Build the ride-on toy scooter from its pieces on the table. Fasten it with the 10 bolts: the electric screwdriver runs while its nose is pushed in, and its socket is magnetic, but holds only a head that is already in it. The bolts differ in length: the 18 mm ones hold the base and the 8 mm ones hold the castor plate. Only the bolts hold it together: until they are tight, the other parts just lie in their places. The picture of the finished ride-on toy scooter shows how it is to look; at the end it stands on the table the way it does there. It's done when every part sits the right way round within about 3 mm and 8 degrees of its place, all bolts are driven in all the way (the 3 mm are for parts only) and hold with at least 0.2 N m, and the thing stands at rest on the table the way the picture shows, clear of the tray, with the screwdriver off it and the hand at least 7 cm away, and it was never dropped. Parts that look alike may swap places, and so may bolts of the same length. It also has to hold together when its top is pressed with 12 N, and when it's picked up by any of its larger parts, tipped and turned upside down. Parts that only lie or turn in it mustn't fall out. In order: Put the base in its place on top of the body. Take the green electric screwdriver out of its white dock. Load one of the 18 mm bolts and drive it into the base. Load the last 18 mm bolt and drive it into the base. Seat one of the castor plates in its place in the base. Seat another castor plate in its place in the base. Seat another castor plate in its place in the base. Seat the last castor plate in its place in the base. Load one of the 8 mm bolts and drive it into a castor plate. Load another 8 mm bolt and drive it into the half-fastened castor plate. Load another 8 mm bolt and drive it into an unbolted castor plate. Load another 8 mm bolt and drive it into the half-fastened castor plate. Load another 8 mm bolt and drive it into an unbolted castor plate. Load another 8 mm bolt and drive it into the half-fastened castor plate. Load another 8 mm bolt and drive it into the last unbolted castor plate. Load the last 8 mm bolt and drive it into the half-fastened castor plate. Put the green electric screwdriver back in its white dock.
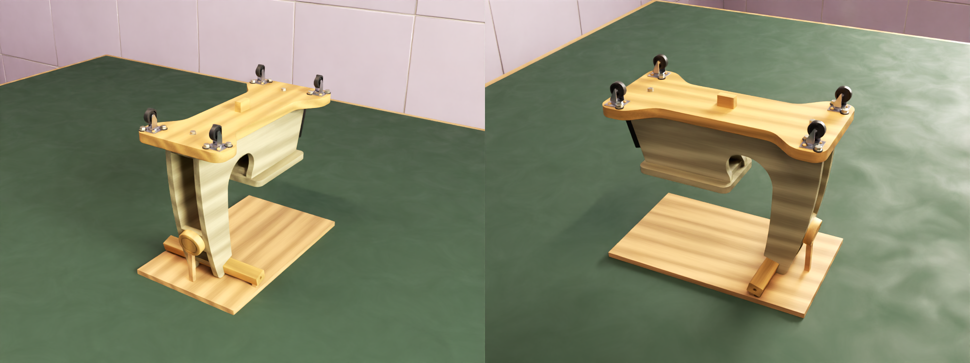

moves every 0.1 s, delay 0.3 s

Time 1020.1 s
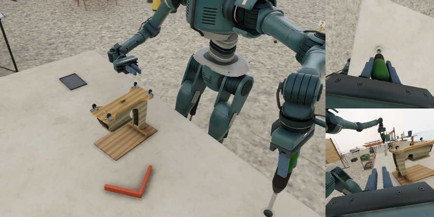C536 R472655533561500421421500439015e485643635 L573629364509599489426500433034e608583434

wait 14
L500499501
L500503500
L500508499
L499513500
L499518501
L500520501
L501519501
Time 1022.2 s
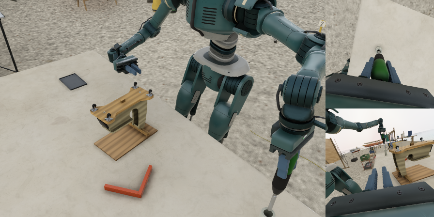C536 R472655533561500421421500439015e485643635 L573631364509599489426499433034e608584434

L500521500
L499525500
L499524501
L500517501
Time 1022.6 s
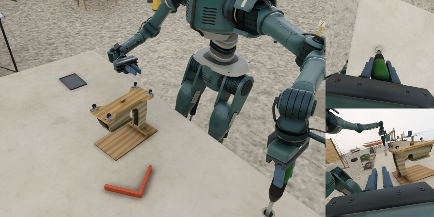C536 R472655533561500421421500439015e485643635 L573640364509599489426500433034e609586435

L500508500
hold
hold
hold
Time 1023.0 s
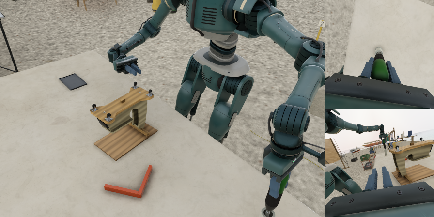C536 R472655533561500421421500439015e485643635 L573650364509599489426500433034e608589435

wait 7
L500499500
L500502500
L500504501
L500505501
L501504500
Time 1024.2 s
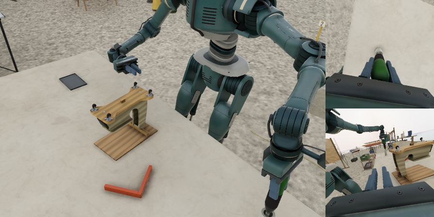C536 R472655533561500421421500439015e485643635 L573651364509599489426499433034e608589435

L500504500
L500504500
L500504500
L500504500
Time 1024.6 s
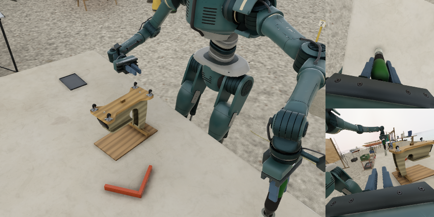C536 R472655533561500421421500439015e485643635 L573653364509599489426499433034e608590435

L500505500
L500506500
L501505500
L500504500
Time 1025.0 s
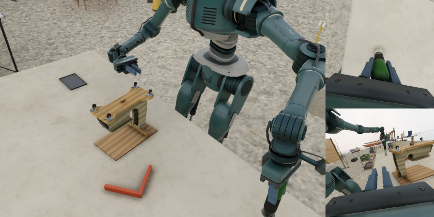C536 R472655533561500421421500439015e485643635 L573656364509599489426499433034e607591435

L500499500
hold
hold
hold
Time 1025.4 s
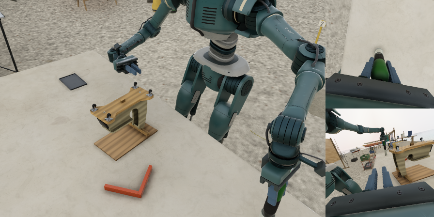C536 R472655534561500421421500439015e485642635 L573657364509599489426500433034e606591435

hold
hold
hold
L500500500500500500528
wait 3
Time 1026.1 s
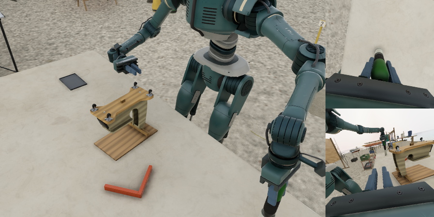C536 R472655533561500421421500439015e485643635 L573657364509599489426500433034e607591435

hold
L500500500
hold
hold
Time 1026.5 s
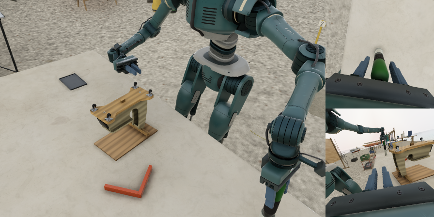C536 R472655533561500421421500439015e485643635 L573657364509599489426500433062e607591435

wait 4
L500499500
L500495500
L500489500
L500482500
L500475500
L500467500
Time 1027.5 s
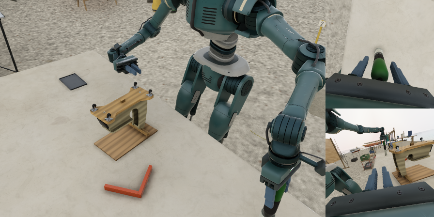C536 R472655533561500421421500439015e485643635 L573655364509599489426500433062e607591435

L500464501
L500466501
L500472500
L500480499
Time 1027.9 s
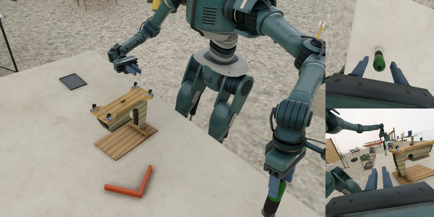C536 R472655533561500421421500439015e485643635 L573644364509599489426499433062e608588435

L500488500
L500495500
hold
hold
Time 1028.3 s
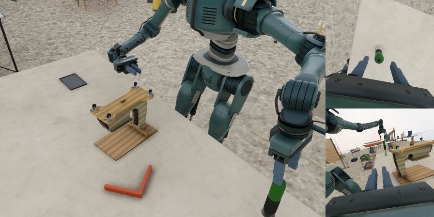C536 R472655533561500421421500439015e485643635 L573633364509599489426499433062e608585435

hold
hold
hold
hold
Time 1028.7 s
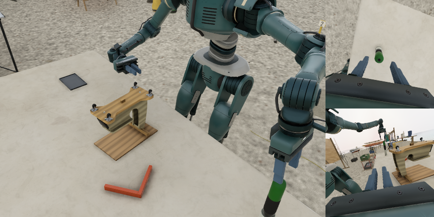C536 R472655533561500421421500439015e485643635 L573632364509599489426500433062e608584434

hold
hold
hold
hold
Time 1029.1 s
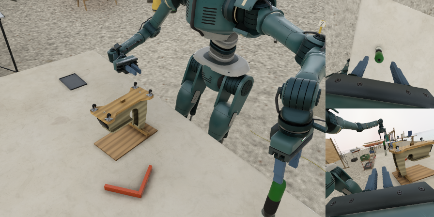C536 R472655533561500421421500439015e485643635 L573632364509599489426500433062e608584434

done
